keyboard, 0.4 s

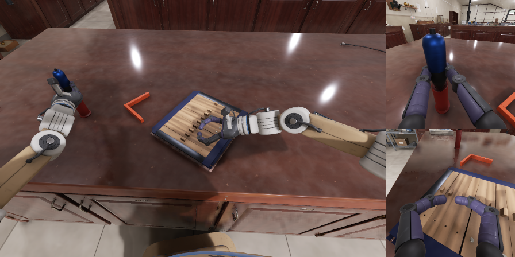R 18 482 387, -89 41 18, 20 0 98, 14, tips 0 -15 130, 0 15 131. L -453 395 546, -29 12 95, 95 -4 30, 17, tips 0 -9 150, 0 -43 157. Base. Head -8 50. Camera 547, 0 77 64, 100 0 0

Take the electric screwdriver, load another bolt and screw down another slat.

L> f4 w1 x14
